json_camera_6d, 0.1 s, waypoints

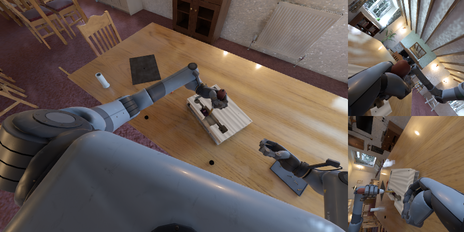R 381 132 522, -96 -27 9, 20 -43 88, 0, tips 18 40 108, 24 50 108, 6 44 72, -13 41 64. L 208 -26 513, 8 89 -46, -100 7 -3, 0, tips 38 -59 105, 24 -37 70, 6 -36 70, -12 -32 64. Base. Head 21 62. Camera 647, 0 -47 -88
{"right": {"position": [0.381, 0.132, 0.522], "rotation": [0.197, -0.864, -0.464, 0.200, -0.428, 0.881], "gripper": 0.000, "thumb": [0.018, 0.040, 0.108], "index": [0.024, 0.050, 0.108], "middle": [0.006, 0.044, 0.072], "ring": [-0.013, 0.041, 0.064]}, "left": {"position": [0.208, -0.026, 0.513], "rotation": [-0.011, -0.458, -0.889, -0.997, 0.073, -0.025], "gripper": 0.000, "thumb": [0.038, -0.059, 0.105], "index": [0.024, -0.037, 0.070], "middle": [0.006, -0.036, 0.070], "ring": [-0.012, -0.032, 0.064]}, "base": [0.000, 0.000, 0.000], "head": [0.366, 1.086]}

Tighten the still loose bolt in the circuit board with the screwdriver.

{"right": {"position": [0.381, 0.132, 0.522], "rotation": [0.207, -0.862, -0.464, 0.193, -0.429, 0.883], "gripper": 0.000, "thumb": [0.017, 0.041, 0.107], "index": [0.024, 0.049, 0.108], "middle": [0.006, 0.044, 0.072], "ring": [-0.013, 0.041, 0.064]}, "left": {"position": [0.207, -0.024, 0.515], "rotation": [-0.005, -0.476, -0.879, -0.998, 0.063, -0.028], "gripper": 0.000, "thumb": [0.037, -0.062, 0.103], "index": [0.023, -0.045, 0.057], "middle": [0.009, -0.043, 0.059], "ring": [-0.012, -0.042, 0.055]}, "base": [0.000, 0.000, 0.000], "head": [0.366, 1.086]}
